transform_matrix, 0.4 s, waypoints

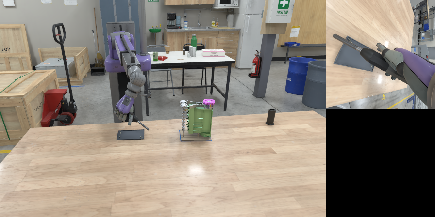R 689 30 91, -42 -21 -88, 83 -48 -28, 0, tips 65 96 79, 21 46 90, 5 38 85, -11 35 80, -28 42 75. Base. Camera 1826 120 659, -90 10 -42, 11 99 -1
matrix: 0.365 0.829 -0.424 0.689 0.850 -0.482 -0.211 0.030 -0.379 -0.284 -0.881 0.091; gripper: 0.000; thumb: 0.065 0.096 0.079; index: 0.021 0.046 0.090; middle: 0.005 0.038 0.085; ring: -0.011 0.035 0.080; little: -0.028 0.042 0.075
base: 0.000 0.000 0.000

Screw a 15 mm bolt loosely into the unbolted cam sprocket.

matrix: 0.568 0.652 -0.502 0.662 0.772 -0.633 0.052 0.017 -0.284 -0.417 -0.864 0.075; thumb: 0.064 0.096 0.079; index: 0.021 0.044 0.085; middle: 0.005 0.037 0.079; ring: -0.011 0.034 0.075; little: -0.028 0.042 0.074
